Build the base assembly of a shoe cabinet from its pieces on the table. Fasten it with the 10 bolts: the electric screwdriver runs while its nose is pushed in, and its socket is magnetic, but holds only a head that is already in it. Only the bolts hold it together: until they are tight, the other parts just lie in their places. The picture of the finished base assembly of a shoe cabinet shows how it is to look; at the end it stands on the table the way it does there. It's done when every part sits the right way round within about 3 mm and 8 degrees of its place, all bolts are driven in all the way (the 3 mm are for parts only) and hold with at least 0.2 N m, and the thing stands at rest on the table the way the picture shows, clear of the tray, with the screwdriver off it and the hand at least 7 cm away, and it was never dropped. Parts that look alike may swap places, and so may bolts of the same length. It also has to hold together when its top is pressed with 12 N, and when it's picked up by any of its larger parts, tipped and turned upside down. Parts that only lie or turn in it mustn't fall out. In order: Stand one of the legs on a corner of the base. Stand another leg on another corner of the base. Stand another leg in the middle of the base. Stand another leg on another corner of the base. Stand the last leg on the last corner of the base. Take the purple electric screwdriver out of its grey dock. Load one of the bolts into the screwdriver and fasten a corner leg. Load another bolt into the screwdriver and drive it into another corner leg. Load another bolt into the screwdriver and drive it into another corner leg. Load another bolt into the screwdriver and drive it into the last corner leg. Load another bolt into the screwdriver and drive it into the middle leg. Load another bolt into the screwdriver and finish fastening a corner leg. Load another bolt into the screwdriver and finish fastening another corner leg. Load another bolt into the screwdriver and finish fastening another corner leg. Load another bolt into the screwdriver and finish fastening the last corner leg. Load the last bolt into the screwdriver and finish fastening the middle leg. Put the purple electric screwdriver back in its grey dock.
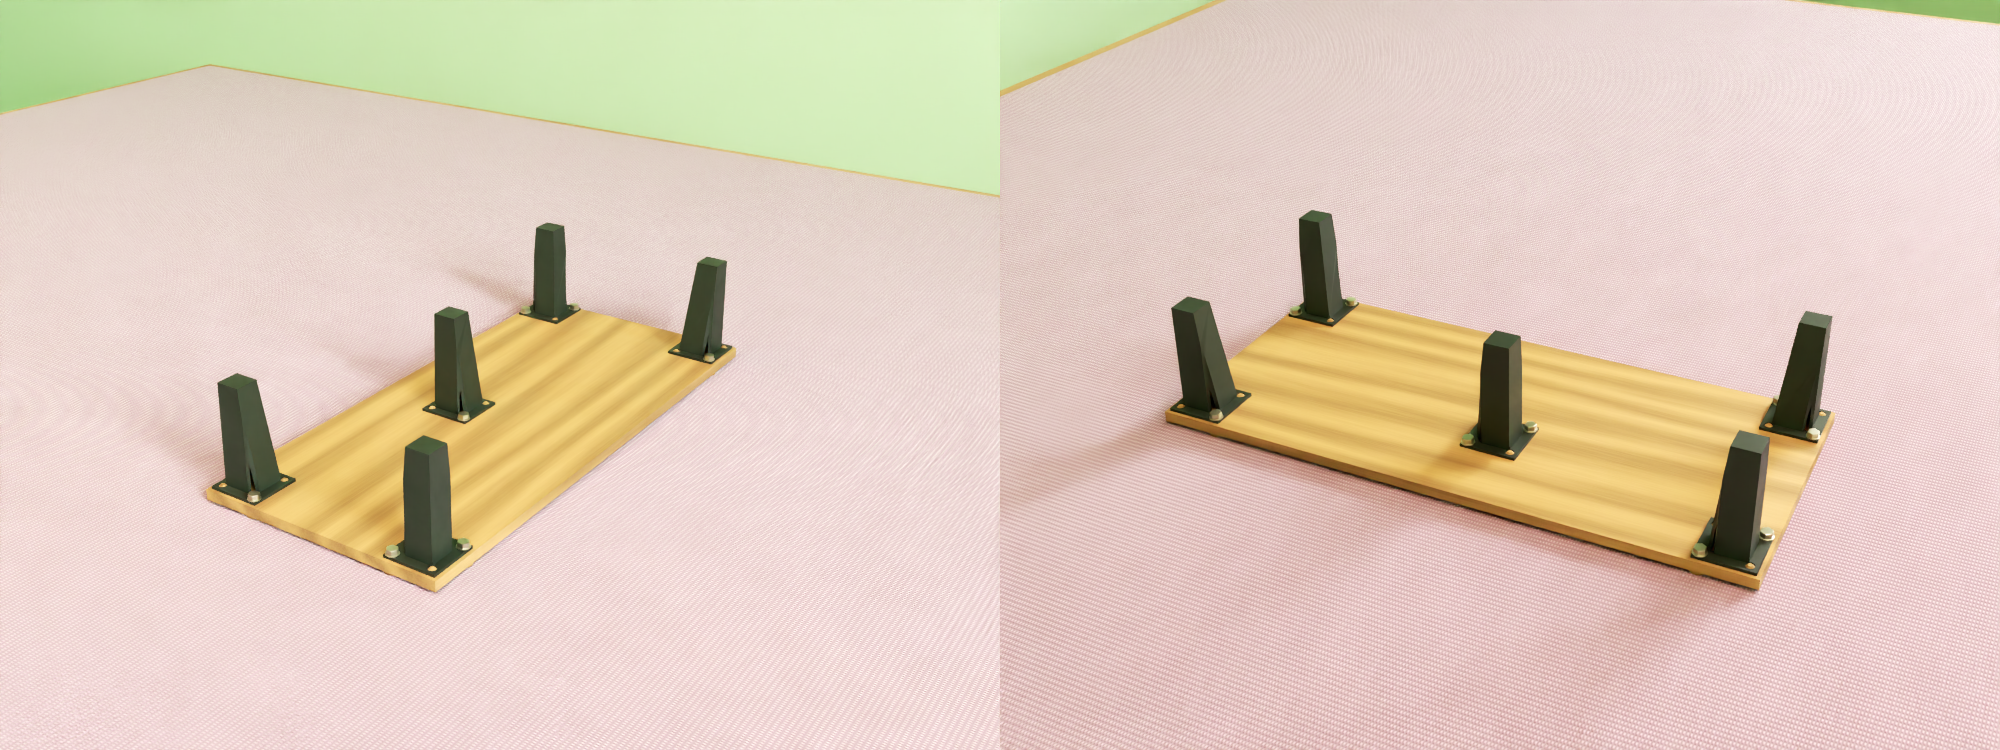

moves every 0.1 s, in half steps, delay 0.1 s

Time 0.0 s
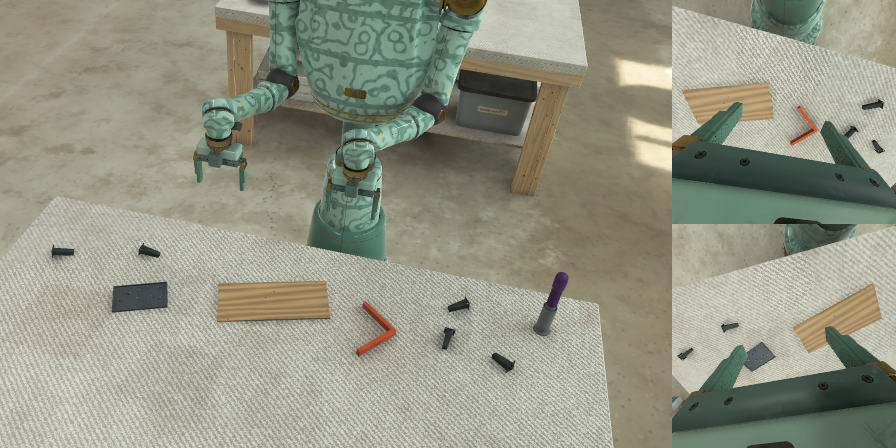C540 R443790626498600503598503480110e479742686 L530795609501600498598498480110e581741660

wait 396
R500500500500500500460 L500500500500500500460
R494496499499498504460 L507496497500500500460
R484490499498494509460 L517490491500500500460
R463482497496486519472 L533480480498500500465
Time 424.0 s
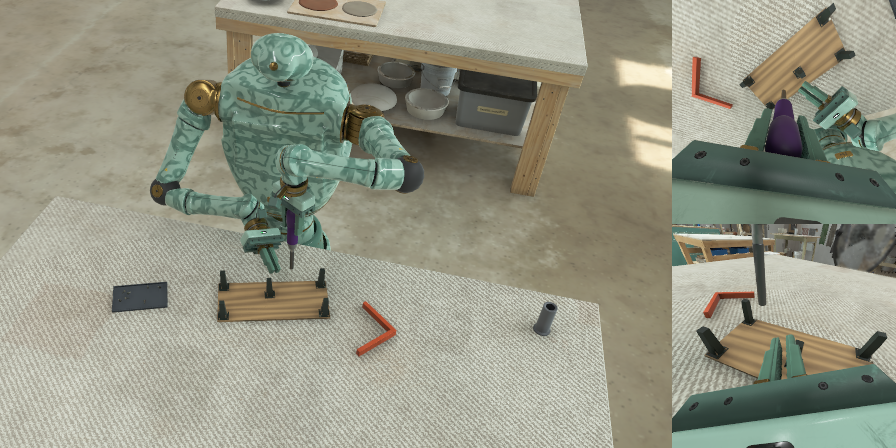C540 R477839595549522416424464446008e384830673 L486795591501600503433498574035e553752601

R443474486447460530500 L404464475498536502500
R441476487449460534500 L414466477498532502500
R441482489454460537500 L429472479498526500500
R441486487457458541500 L450482485498520500500
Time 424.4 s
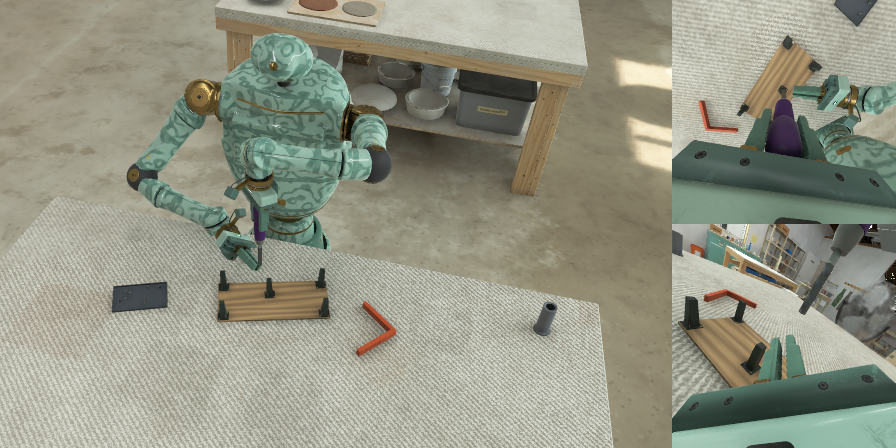C540 R465833592569505428453428449008e370822678 L466788585501600503453497588035e534745602

R438494485459456544500 L472488491498512502500
R437500487462458548500 L489494496
R437502487466458549500
R437502487469458551500 L502498500500500500500
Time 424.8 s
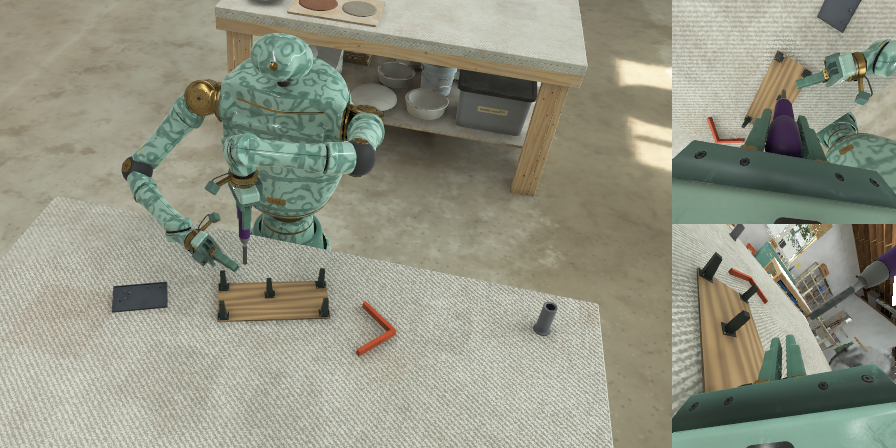C540 R452832589585514450496406466008e367820680 L461786584500600503460498592035e530745602

R435504488473460552500
R435510488477462553500
R435514488480462557500
R434518486484464558500 L500498502
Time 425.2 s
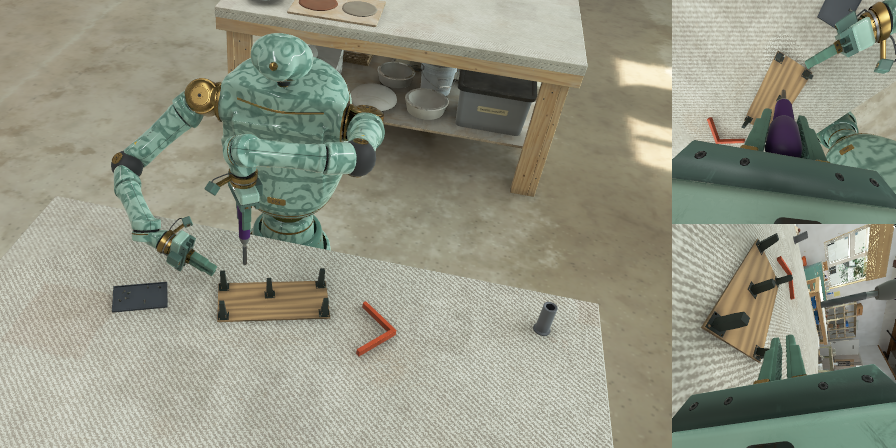C540 R440834587587537468534407486008e364812673 L461786583500600503460498592035e530744602

R430522485489468561500
R430522485493470562500
R428522485495472562500
R428524483500474563500
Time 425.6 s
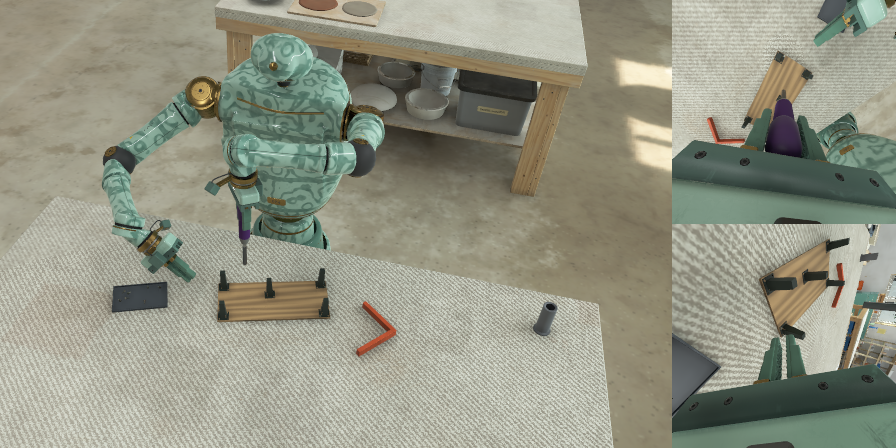C540 R422840584566573485575434509008e363799661 L461786584500600503460498592035e530745602

R426526483504478562500
R424526484506480562500
R424526484507484562500
R430524485509488557500
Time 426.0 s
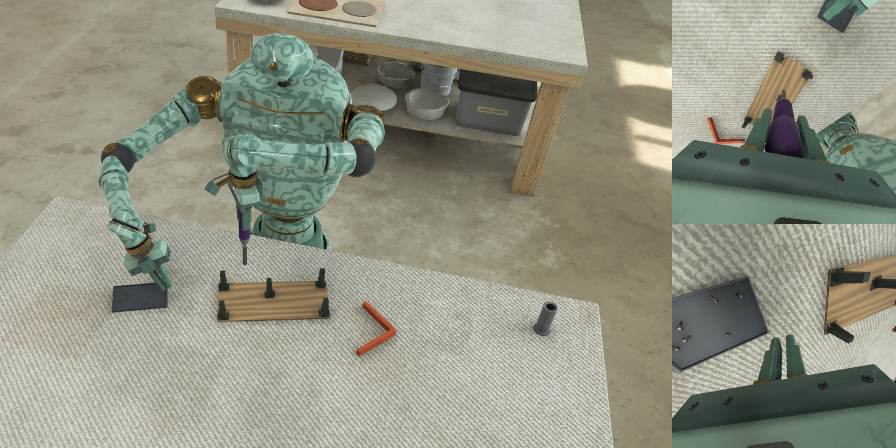C540 R405846580529596495594473522008e367791651 L461786584500600503460498592035e530745602

R441520489509490547500
R460514493506494533500
R479508498504496520500
R494504499
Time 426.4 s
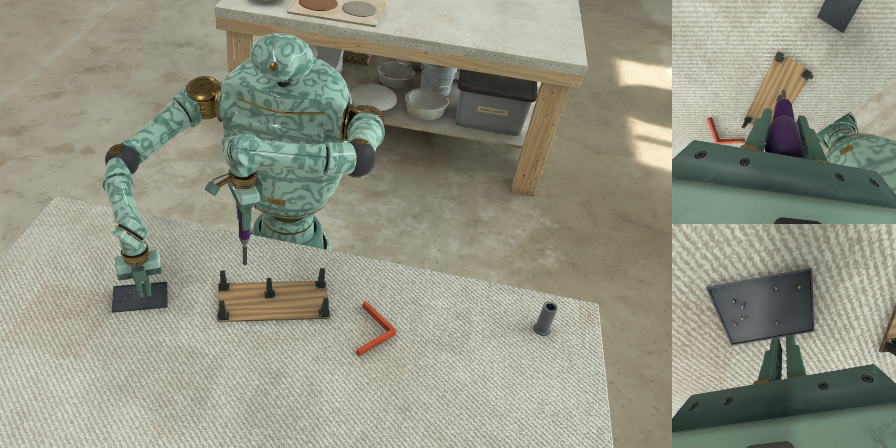C540 R393850578499600501596500527008e371789646 L461786583500600503460498592035e530745602

R500500500
R502498502498500502500
hold
hold
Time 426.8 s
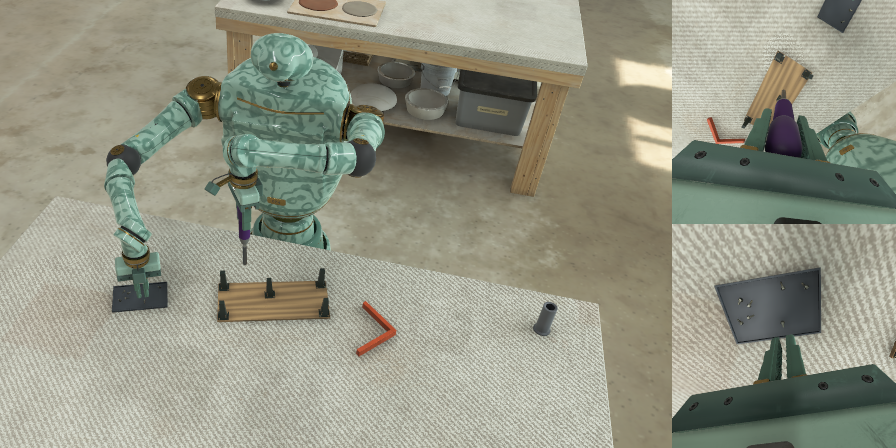C540 R393850578496600501596503528008e371788646 L461786583500600503460498592035e530745602

hold
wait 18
R496502503500506500500
R491504506500514500500
R482508512500528500500
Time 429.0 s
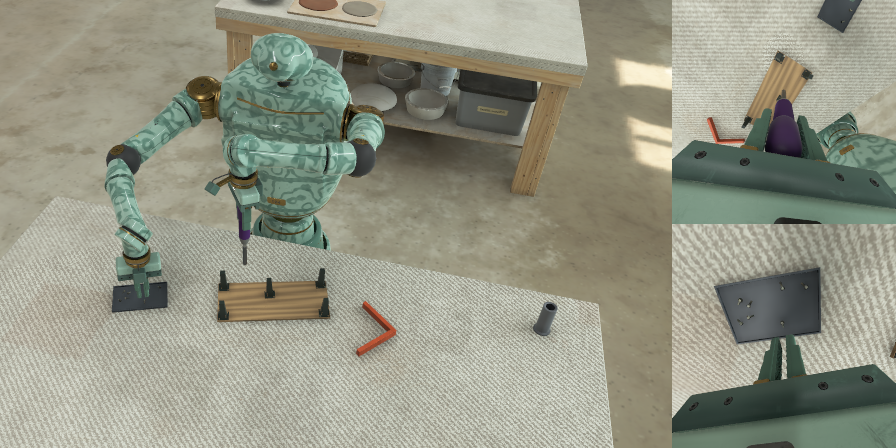C540 R392851578496600502597503525008e371789646 L461786583500600503460498592035e530745602

R472510515500540498500e483494515
R465514519500550498500 Le500506498
R457514522500558500500
R456516525500562500500 L500498502
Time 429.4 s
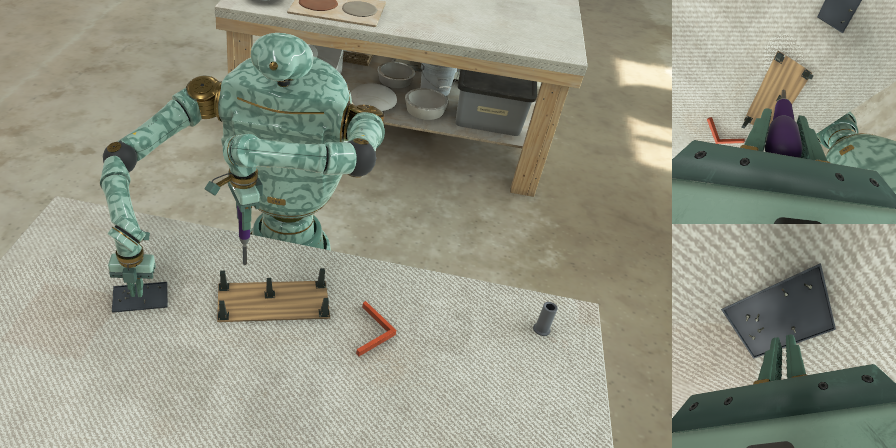C540 R386854581498600503600503493008e366789650 L461786584500600503460498592035e530746602

R455514523500562500500
R462516523500556500500
R469516518500546500500
R478516512500532500500
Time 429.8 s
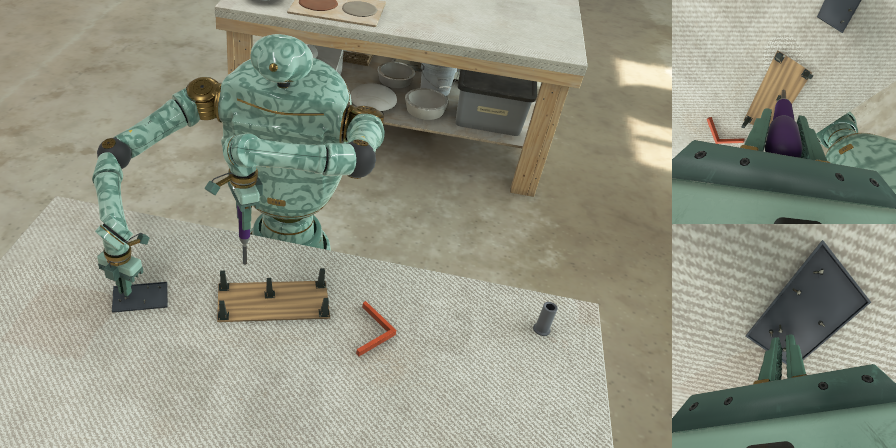C540 R378857585499600503587503451008e362789655 L461786584500600503460498592035e530745602

R487514507500520500500
R494510503
R498508502500502500500
R500506500
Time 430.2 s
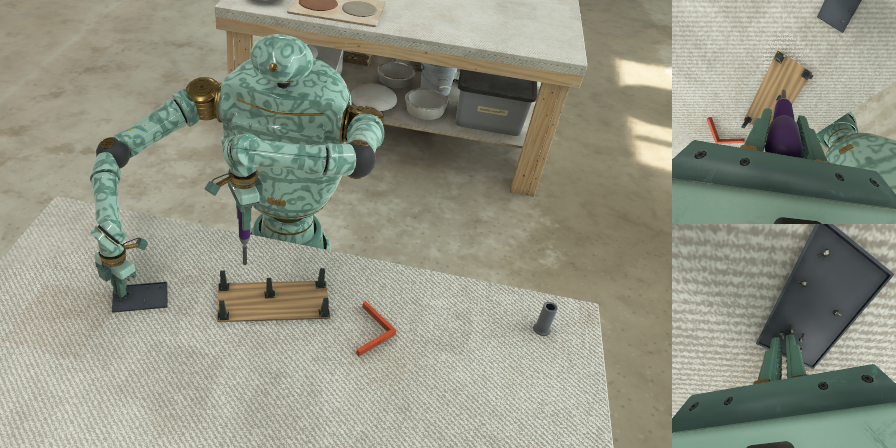C540 R375860586499600504580503440008e362790656 L461786584500600503460498592035e530745602

hold
hold
hold
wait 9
R502502502500500500492
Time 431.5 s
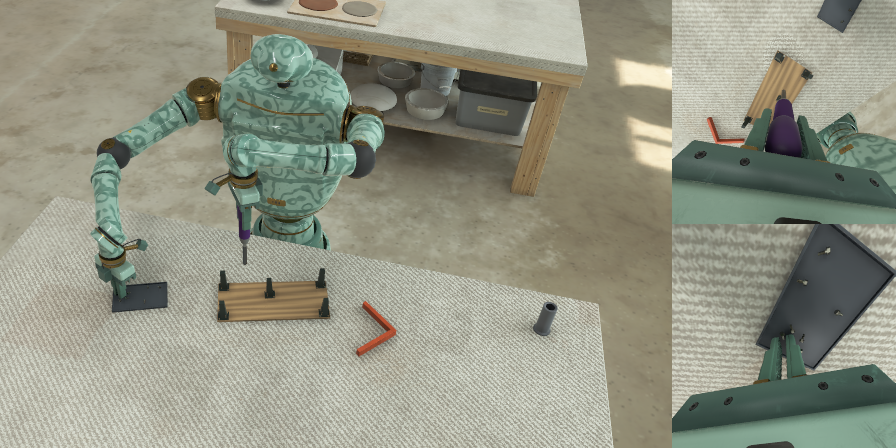C540 R375861586499600504580503440008e362790656 L461786584500600503460498592035e530745602

hold
hold
hold
hold
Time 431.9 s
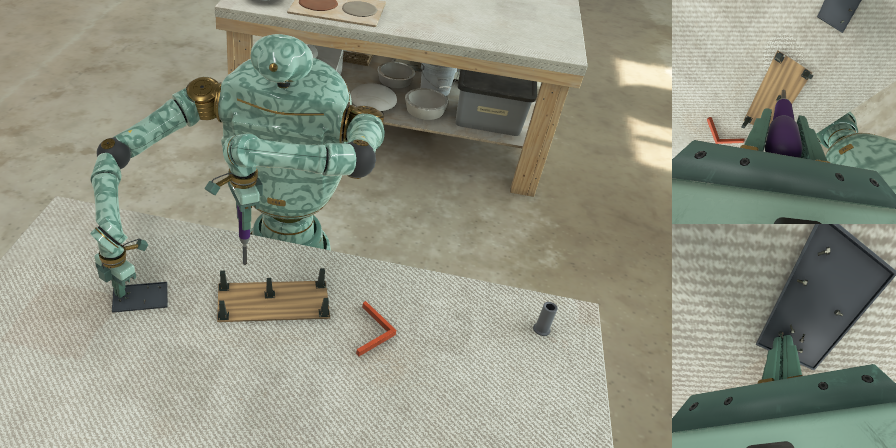C540 R375861586499600504580503440001e362790656 L461786584500600503460498592035e530745602

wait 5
R502502502500500500514
R500502502500500500506
hold
hold
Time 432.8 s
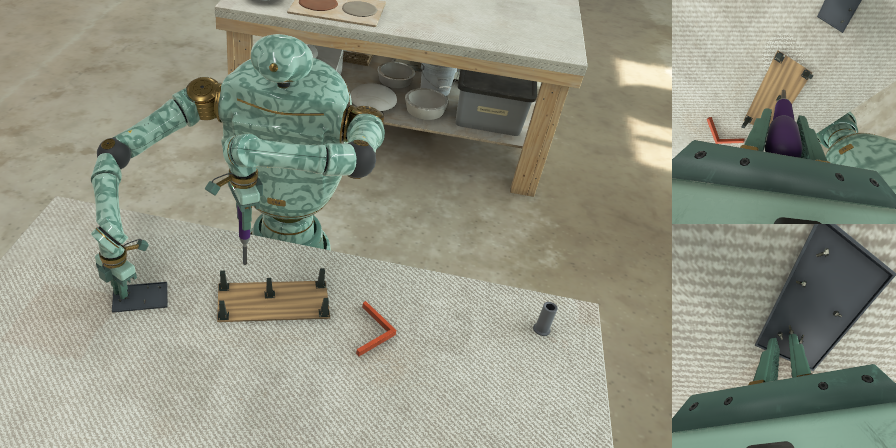C540 R375861586499600504580503440005e362790656 L461786584500600503460498592035e530745602

hold
R500502502
R501502504500500500495
hold
hold
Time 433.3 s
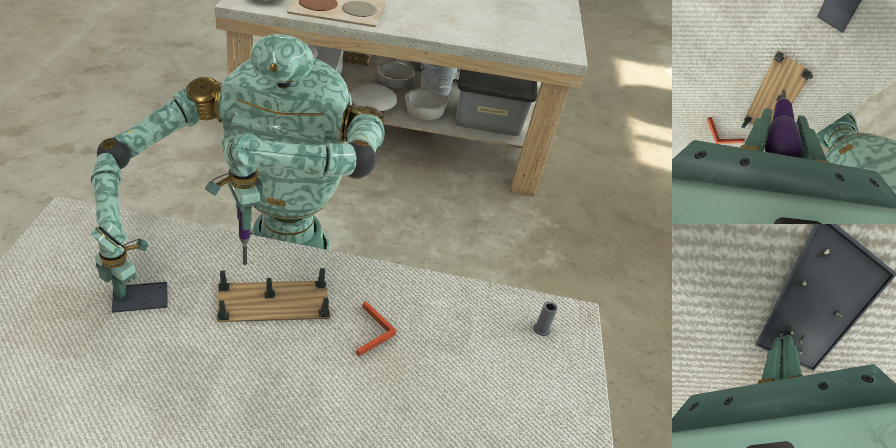C540 R375861586499600504580503440001e362790656 L461786584500600503460498592035e530745602

hold
hold
R500502502
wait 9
R500500502
R500492502
R503482504500500498500
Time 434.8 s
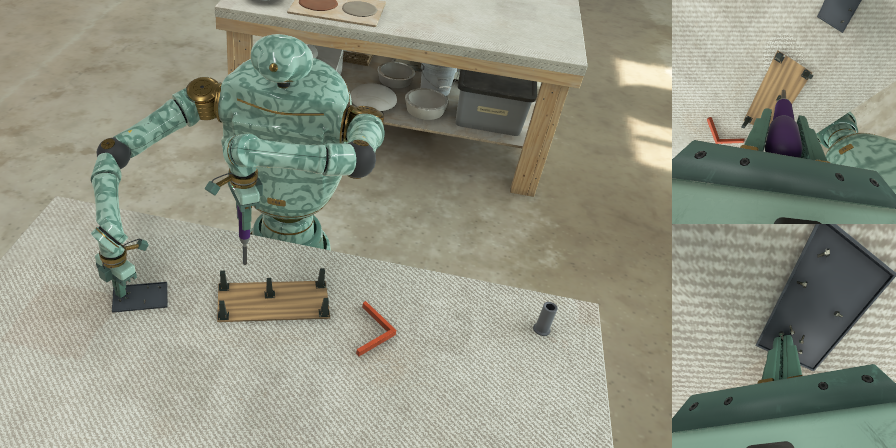C540 R375861586499600504580503440002e362790656 L461786584500600503460498592035e530745602

R509468502497500494500
R521460504494502489500
R540460505490504478500
R558466507485508464500
